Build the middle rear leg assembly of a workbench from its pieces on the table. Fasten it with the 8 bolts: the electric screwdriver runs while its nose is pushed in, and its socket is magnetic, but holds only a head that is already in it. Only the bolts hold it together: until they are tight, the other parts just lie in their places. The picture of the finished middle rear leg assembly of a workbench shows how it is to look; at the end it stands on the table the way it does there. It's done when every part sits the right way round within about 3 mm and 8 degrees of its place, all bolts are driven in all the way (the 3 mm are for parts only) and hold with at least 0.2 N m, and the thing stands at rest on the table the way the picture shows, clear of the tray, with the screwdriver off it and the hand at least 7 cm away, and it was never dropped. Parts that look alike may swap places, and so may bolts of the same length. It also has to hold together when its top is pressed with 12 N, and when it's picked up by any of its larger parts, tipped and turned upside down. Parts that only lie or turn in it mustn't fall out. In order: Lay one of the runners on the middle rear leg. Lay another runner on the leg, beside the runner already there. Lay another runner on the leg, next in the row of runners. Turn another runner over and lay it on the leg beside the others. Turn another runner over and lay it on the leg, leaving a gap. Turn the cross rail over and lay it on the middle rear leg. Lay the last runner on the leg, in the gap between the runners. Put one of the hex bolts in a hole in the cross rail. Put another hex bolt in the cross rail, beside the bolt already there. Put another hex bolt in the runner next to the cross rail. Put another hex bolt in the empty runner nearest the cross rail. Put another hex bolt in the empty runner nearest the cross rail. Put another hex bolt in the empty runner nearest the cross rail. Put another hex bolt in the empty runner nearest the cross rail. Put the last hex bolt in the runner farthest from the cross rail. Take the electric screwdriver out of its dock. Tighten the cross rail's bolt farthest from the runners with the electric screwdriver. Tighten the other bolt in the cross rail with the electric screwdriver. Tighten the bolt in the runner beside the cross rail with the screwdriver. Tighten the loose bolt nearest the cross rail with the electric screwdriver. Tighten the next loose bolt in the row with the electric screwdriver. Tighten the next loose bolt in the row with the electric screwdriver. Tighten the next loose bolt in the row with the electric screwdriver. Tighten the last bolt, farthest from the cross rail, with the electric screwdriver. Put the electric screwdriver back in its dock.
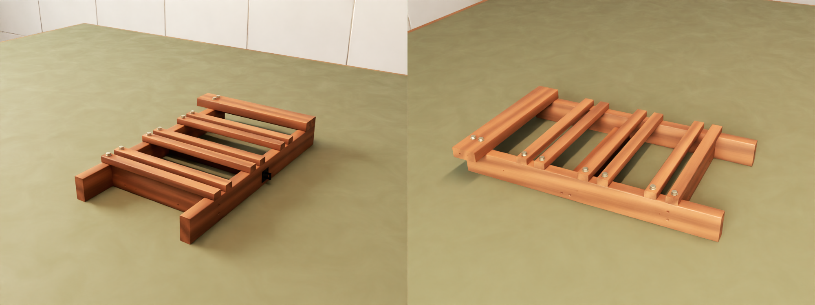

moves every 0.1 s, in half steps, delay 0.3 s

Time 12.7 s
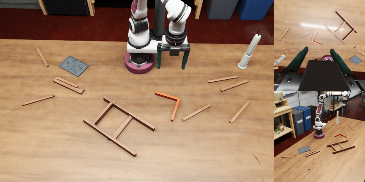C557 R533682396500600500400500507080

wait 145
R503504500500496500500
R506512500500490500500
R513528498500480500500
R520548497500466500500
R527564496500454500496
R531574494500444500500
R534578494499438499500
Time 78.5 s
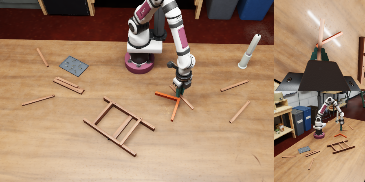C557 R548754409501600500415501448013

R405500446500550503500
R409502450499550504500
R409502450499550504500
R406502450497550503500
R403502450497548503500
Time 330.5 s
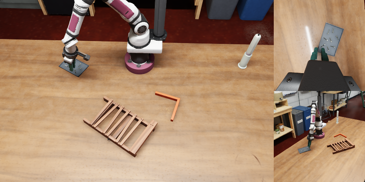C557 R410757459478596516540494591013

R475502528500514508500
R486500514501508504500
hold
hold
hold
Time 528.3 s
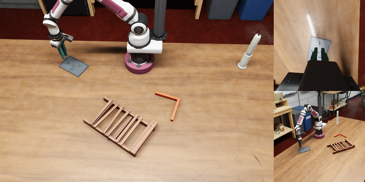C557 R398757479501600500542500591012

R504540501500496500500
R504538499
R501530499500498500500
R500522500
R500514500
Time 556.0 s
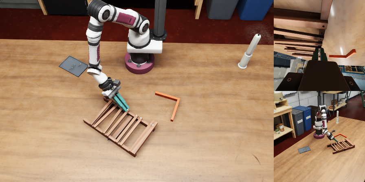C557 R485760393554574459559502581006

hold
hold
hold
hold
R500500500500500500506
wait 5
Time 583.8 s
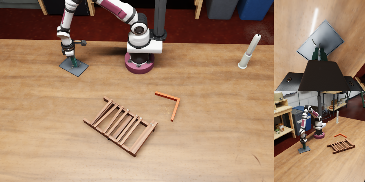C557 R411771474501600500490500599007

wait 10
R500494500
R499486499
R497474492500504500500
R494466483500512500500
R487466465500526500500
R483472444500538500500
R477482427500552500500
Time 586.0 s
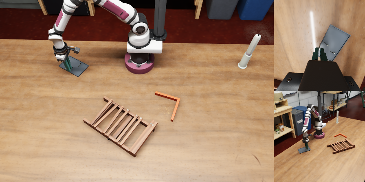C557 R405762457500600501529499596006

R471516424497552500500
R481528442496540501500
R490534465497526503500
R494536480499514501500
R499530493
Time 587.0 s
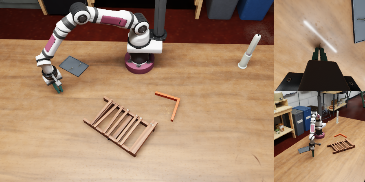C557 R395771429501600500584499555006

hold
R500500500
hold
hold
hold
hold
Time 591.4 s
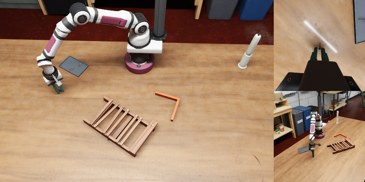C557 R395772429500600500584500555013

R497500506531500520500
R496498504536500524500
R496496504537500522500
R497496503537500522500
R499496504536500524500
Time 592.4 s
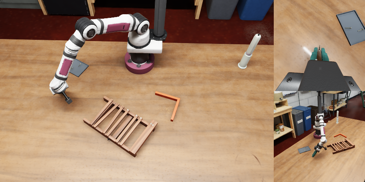C557 R394771431472585544584500555013

hold
R500502503
hold
hold
hold
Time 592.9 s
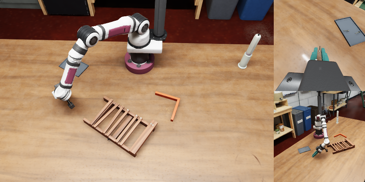C557 R393771431464575556584500555013

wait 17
R501500501
hold
hold
hold
hold
hold
hold
hold
hold
R500500500500500500495
hold
hold
R500500500500500500497
hold
hold
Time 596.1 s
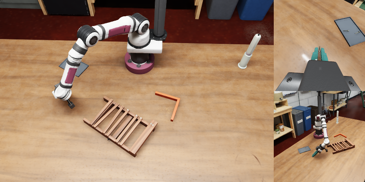C557 R394771431464575555584500555009

R500500500500500500497
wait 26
R500498500
R500490500
R501476501
R500458503
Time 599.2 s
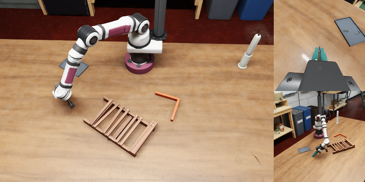C557 R394771431464575555584500555006

R500446500
R504438496500500497500
R517442491494500492500
R539456486486498483500
R563474478479496473500
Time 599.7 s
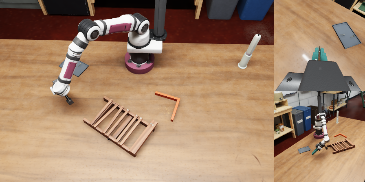C557 R394761431464575555583500555006

R587488468471494463500
R602498462466492458500
R607504460461492456500
R610504460461492456500
R610502460459492456500
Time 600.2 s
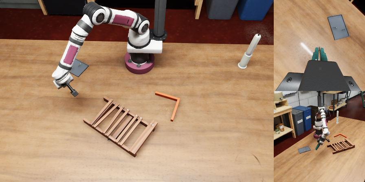C557 R410752425480590539580492560006

R610500457457492455500
R611500455456490456500
R611498455456490459500
R610496457454492461500
R607496460454492461500
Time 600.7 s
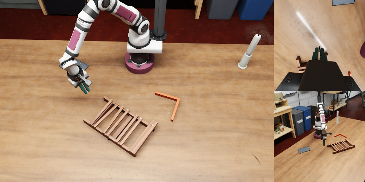C557 R439753415514599504570487570006

R597496461454492464500
R585502465460494469500
R565508474469496475500
R545514483479498482500
R523516491489498492500
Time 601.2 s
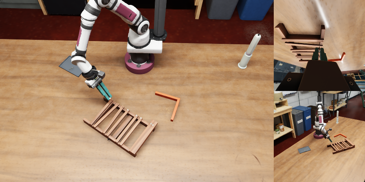C557 R466752404546584470561496579006

R508516497496500496500
R503510500
R500506500
hold
hold
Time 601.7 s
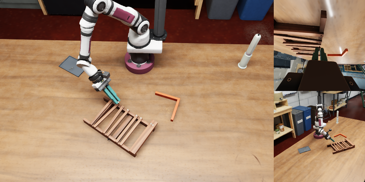C557 R475755401555574460559500581006

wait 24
R504500499
R508502494
R513502490
R517504489
R514504489
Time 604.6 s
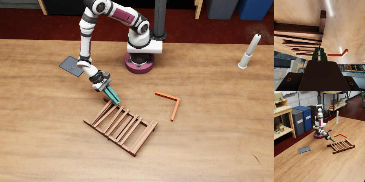C557 R475756401555574460559500581006

R511502491
R506500494
R503500497
hold
hold
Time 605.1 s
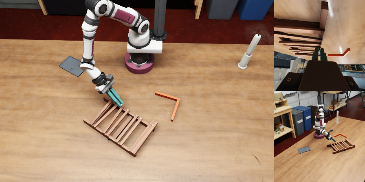C557 R479756398554574460559500581006

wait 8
R500502500
R500504500
R500504500
R500504500
R500504500
R500504500
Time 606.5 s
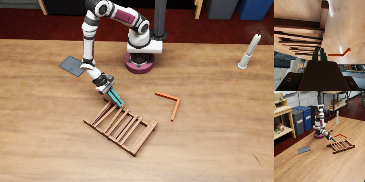C557 R479757398555574460559500581006

R500506500
hold
hold
hold
R500502500
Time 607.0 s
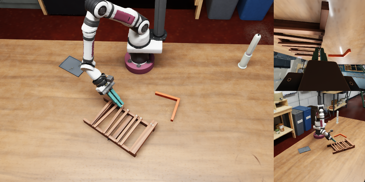C557 R479758398555574460559500581006

hold
R500502500
hold
hold
hold
hold
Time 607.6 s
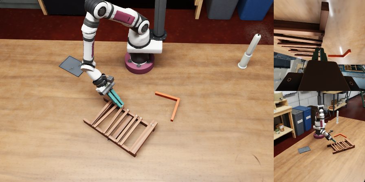C557 R479759398555574460559500581006

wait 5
R501502499
R504502499
R506502497
R506502494
R507502496
R506502497
R503504497
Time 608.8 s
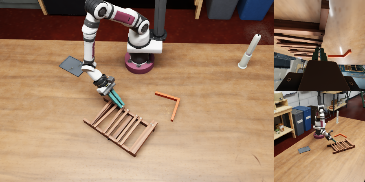C557 R480759397555574460559500581006

R501506499
R500504500
hold
hold
hold
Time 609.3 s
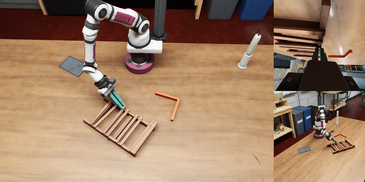C557 R481760397555574460559500581006

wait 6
R500502500500498500506
hold
R500500500500500500500
hold
hold
hold
hold
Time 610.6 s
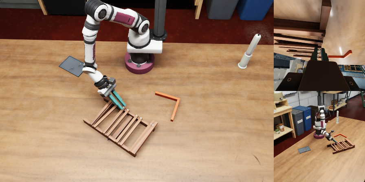C557 R481760397555574461559500581012

hold
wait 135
R500496500
R500488500
R493480504500498503500
R485474513499494507500
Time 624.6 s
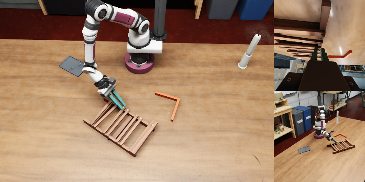C557 R481760397555574460559500581012

R470474524497490511500
R454478536496484516500
R440488547495478523504
R431498556496472527500
R428504561497470528500
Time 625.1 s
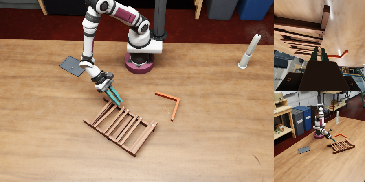C557 R477755400553576461556504583012

R427506563497470528500
R428508564499468527497
R427506563500468528500
R427506566502468527500
R428506567502468527500
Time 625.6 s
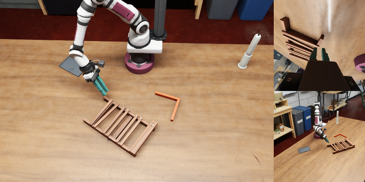C557 R460754414542585469532518593016

R431506567503466525500
R430504566504466524500
R428504567504466524500
R427504568506466523500
R430504571509466523500
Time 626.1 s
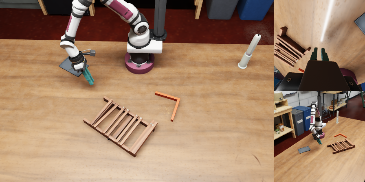C557 R439755433528594479495523597013

R434504570509466523500
R434504570509464523500
R433504571510464521500
R437504570510466518500
R444504563510470515500
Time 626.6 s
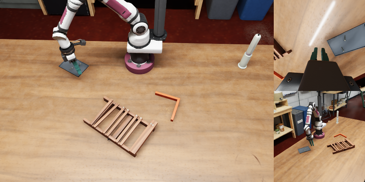C557 R421756452514598490462515591013

R457502550510476513500
R469502534507484510500
R482502519504492507500
R493500507503496503500
hold
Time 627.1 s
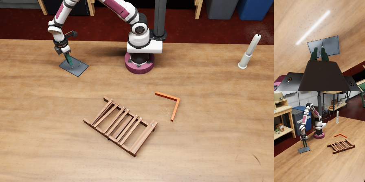C557 R407757468502600499438502578013

hold
hold
hold
hold
hold
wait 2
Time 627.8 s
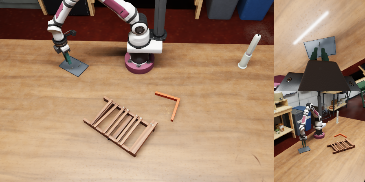C557 R406757469500600500436500577013

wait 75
R500502500
R500508500500502500500
R501518501
R504530501500504500500
R506538503500506500500
R504540504500506500500
R504536504500504500500
R503528503
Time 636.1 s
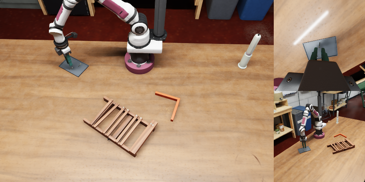C557 R406762469501600500438500578013

R503520503500502500500
R501514501
R501510501
hold
R500502500
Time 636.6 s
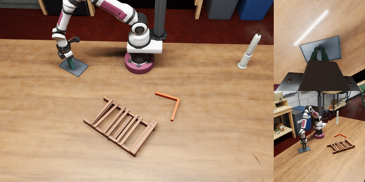C557 R407770470501600500440500580013

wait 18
R500500500500500500495
hold
hold
R500500500500500500497
hold
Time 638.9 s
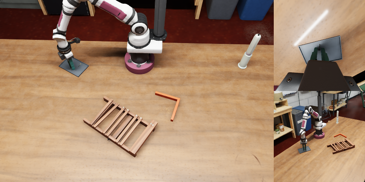C557 R407771470501600500440500580013

hold
R500500500500500500497
hold
hold
hold
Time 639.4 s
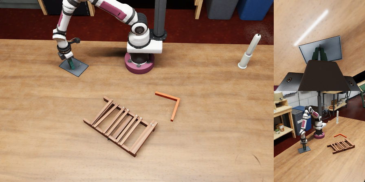C557 R407771470501600500440500580006

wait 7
R500496500
R500488500
R501478496500498500500
R501468487500492500500
R501466470500482500500
R504470450500470500500
R505478432500458500500
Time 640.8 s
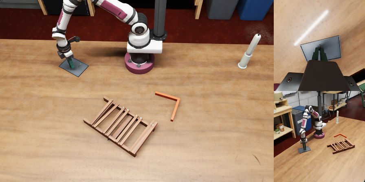C557 R407768470500600500439500579006

R505490415499446499500
R505498404499440499500
R505502401497438500500
R505504401497438500500
R504504402497438500500
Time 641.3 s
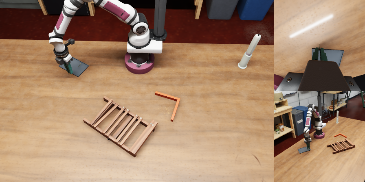C557 R408762456500600501418500557006

R502502401497438500500
R503502400497438500500
R505502401497440500500
R505504407497444500500
R502514421497452500500
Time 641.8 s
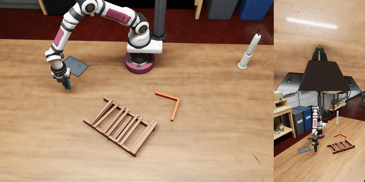C557 R409762427500600501400500497006

R501524442499464501500
R501530462499476501500
R501532482497488500500
R500528494
R500520500
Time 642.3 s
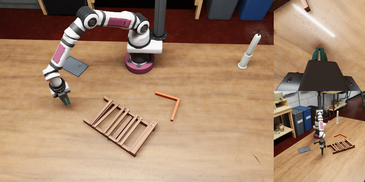C557 R410765408500600502409501458006

R500512500
R500508500
hold
hold
R500500500500500500507
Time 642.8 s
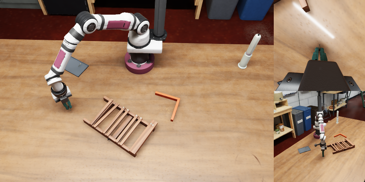C557 R410771406500600501412500453006

hold
hold
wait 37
R500498500496500499500
R500496500489500494500
R500496497483500492500
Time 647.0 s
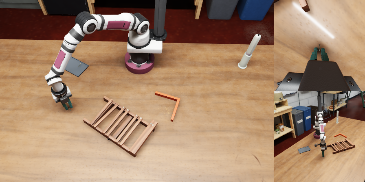C557 R410772406500600501412500453013

R503498497474498486500
R503498497467498482500
R503498497464500479500
R501498496462500479500
R501498496462500479500
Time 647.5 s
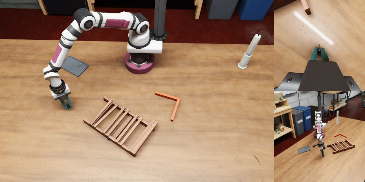C557 R411771406508599485412500452013

R501496496463500480500
R501496499466500483500
R501498499472498486500
R501500499479500490500
R499500499484500493500
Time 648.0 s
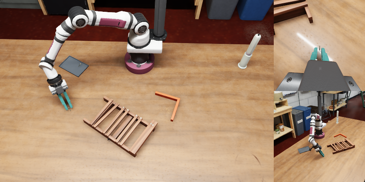C557 R411771405526585454412501452013

R500502500490500496500
hold
R500502500499500499500
R500500500
hold
